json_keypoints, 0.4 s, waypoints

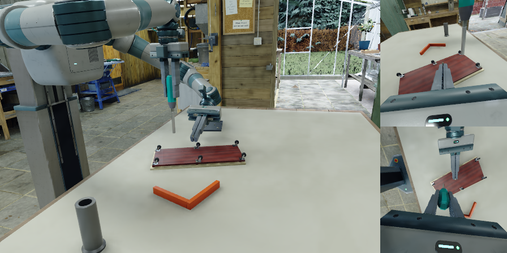R 517 -67 989, -1 0 -100, 96 -28 -1, 28. L 582 -38 824, -1 -92 -39, -100 1 1, 2. Base. Camera 882 -897 1156, -33 89 -30, 94 33 -5
{"right": {"points": [518.7, -66.8, 1109.2, 494.4, -60.3, 989.5, 540.5, -73.9, 989.0]}, "left": {"points": [583.2, 73.2, 870.6, 570.8, -37.4, 824.5, 592.4, -37.6, 824.2]}, "base": [0.0, 0.0, 0.000]}

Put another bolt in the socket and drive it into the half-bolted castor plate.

{"right": {"points": [596.8, -73.4, 1132.4, 587.0, -70.6, 1012.4, 606.4, -76.3, 1012.4]}, "left": {"points": [599.0, 63.8, 862.2, 588.8, -52.5, 832.7, 609.1, -52.6, 832.7]}, "base": [0.0, 0.2, 0.001]}
